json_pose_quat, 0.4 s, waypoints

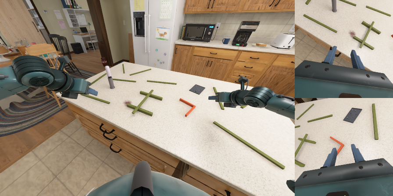R 537 -408 170, 76 3 -65, -5 -99 -10, 45. L 492 249 261, 63 -11 -77, -17 -99 0, 45. Base. Head -2 39. Camera 115 -3 525, 78 -3 -63, -4 -100 0
{"right": {"position": [0.537, -0.408, 0.170], "rotation": [0.035, -0.906, 0.045, -0.419], "gripper": 0.045}, "left": {"position": [0.492, 0.249, 0.261], "rotation": [0.029, 0.937, -0.078, 0.340], "gripper": 0.045}, "base": [0.000, 0.000, 0.000], "head": [-0.037, 0.678]}

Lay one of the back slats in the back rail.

{"right": {"position": [0.571, -0.538, 0.094], "rotation": [-0.054, -0.888, 0.131, -0.438]}}
